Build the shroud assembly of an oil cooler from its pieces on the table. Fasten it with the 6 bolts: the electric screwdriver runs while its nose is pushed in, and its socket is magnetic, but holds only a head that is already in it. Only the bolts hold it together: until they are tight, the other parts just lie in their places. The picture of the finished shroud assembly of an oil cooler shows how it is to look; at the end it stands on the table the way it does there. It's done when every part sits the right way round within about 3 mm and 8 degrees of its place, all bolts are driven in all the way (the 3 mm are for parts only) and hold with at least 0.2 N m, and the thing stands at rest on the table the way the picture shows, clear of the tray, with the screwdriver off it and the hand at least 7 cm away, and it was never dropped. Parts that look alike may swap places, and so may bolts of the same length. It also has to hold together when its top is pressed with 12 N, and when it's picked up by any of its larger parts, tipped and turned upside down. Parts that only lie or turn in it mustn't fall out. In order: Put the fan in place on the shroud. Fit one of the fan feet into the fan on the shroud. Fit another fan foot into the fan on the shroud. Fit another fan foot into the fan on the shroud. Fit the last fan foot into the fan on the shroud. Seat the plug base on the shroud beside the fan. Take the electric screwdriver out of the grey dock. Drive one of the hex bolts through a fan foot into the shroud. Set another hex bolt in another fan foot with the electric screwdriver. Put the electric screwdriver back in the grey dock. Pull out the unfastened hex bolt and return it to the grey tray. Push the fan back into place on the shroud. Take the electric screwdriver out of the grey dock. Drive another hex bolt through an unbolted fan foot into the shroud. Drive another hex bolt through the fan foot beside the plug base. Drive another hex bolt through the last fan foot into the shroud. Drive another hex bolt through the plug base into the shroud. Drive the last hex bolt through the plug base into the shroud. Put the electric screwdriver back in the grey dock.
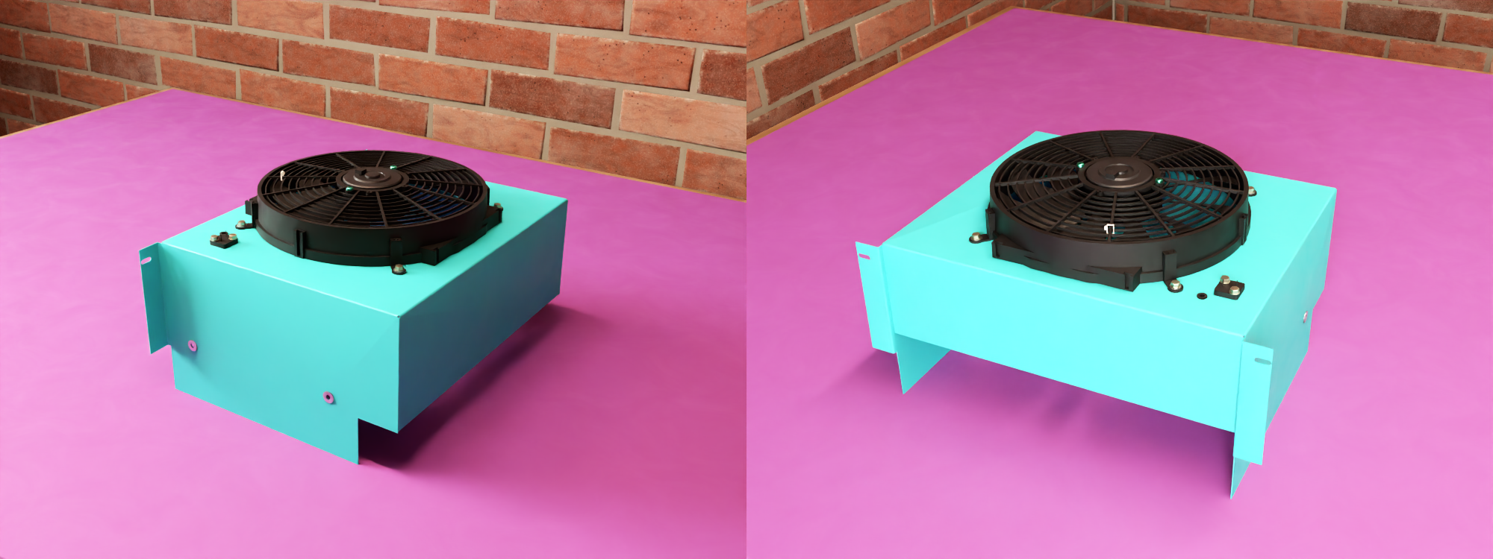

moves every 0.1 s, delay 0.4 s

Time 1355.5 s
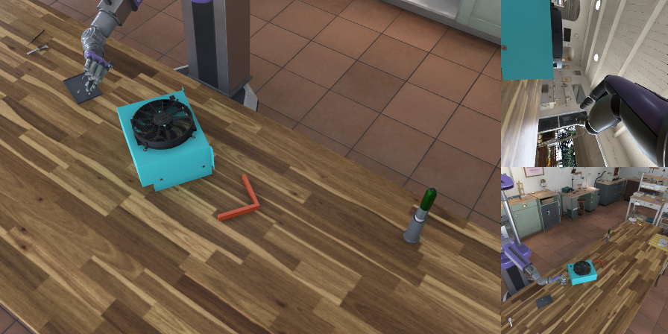C550 R371788571476533409574445461000t515535622i516560622m506536587r492532578l482532569e372775647

R515500490501482508500
R515499490501482508500
R514499490502482508500
R514499491502481508500
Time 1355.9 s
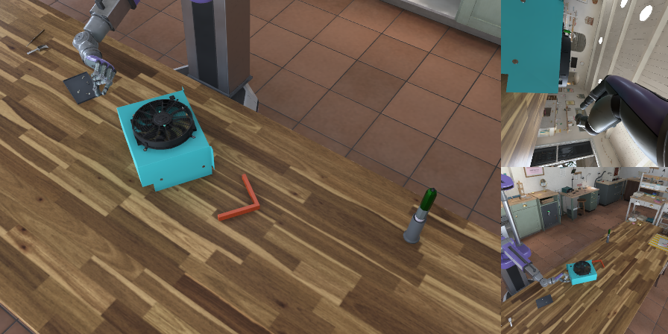C550 R380788567496533406588456481000t515534622i516561622m506536587r492532578l482532571e367773638

R513499491502482508500
R513499492502482508500
R512499492502482508500
R512500492502481508500
